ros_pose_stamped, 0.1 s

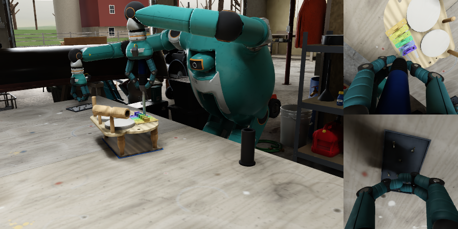R 519 -514 37, 0 0 -100, -41 91 -1, 0, tips 0 -5 128, 12 4 129, -12 4 130. L 533 111 205, -5 2 -100, 69 -72 -5, 17, tips 0 18 145, 12 -18 146, -12 -16 147. Base. Camera 1105 1008 383, -59 -76 -26, -79 62 -3
right_pose: {position: {x: 0.5185, y: -0.5143, z: 0.0367}, orientation: {x: -0.210, y: 0.978, z: -0.003, w: 0.001}}
right_gripper: {position: 0.0000}
right_thumb: {thumb_x: 0.0000, thumb_y: -0.0051, thumb_z: 0.1280}
right_index: {index_x: 0.0115, index_y: 0.0036, index_z: 0.1294}
right_middle: {middle_x: -0.0115, middle_y: 0.0044, middle_z: 0.1297}
left_pose: {position: {x: 0.5329, y: 0.1111, z: 0.2053}, orientation: {x: -0.927, y: -0.373, z: 0.020, w: 0.016}}
left_gripper: {position: 0.0170}
left_thumb: {thumb_x: 0.0000, thumb_y: 0.0175, thumb_z: 0.1447}
left_index: {index_x: 0.0115, index_y: -0.0176, index_z: 0.1458}
left_middle: {middle_x: -0.0115, middle_y: -0.0156, middle_z: 0.1468}
base: {forward: 0.0000, left: 0.0000, turn_left: 0.000}

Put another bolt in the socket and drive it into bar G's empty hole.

right_pose: {position: {x: 0.5184, y: -0.5143, z: 0.0368}, orientation: {x: -0.210, y: 0.978, z: -0.003, w: 0.001}}
right_thumb: {thumb_x: 0.0000, thumb_y: -0.0045, thumb_z: 0.1276}
right_index: {index_x: 0.0115, index_y: 0.0035, index_z: 0.1290}
right_middle: {middle_x: -0.0115, middle_y: 0.0043, middle_z: 0.1286}
left_pose: {position: {x: 0.5325, y: 0.1112, z: 0.2063}, orientation: {x: -0.927, y: -0.373, z: 0.020, w: 0.018}}
left_gripper: {position: 0.0020}
left_thumb: {thumb_x: 0.0000, thumb_y: -0.0084, thumb_z: 0.1312}
left_index: {index_x: 0.0115, index_y: 0.0084, index_z: 0.1337}
left_middle: {middle_x: -0.0115, middle_y: 0.0022, middle_z: 0.1395}
base: {forward: 0.0000, left: 0.0002, turn_left: 0.000}
